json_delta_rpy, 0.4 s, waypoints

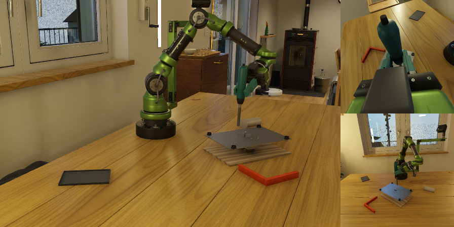R 369 -23 983, -22 -84 -49, -97 23 4, 31. Camera 716 -1305 1244, -43 87 -26, 90 45 1

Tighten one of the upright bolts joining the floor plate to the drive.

{"arm": {"position": {"x": 0.5, "y": -1.1, "z": -11.8}, "rotation": {"roll": -0.9, "pitch": -1.6, "yaw": -1.5}, "grip": 0.00}}
